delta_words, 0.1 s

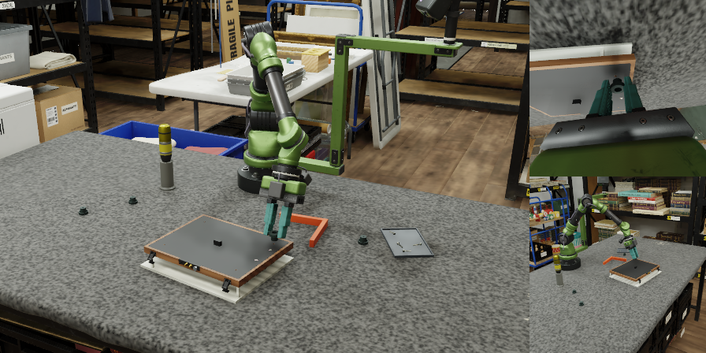R 29 652 1316, -18 92 -35, 90 0 -45, 24. Camera 731, 0 36 93, 100 -1 0

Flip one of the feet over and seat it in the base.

R left 1 down 2 tipaway 0 close 24
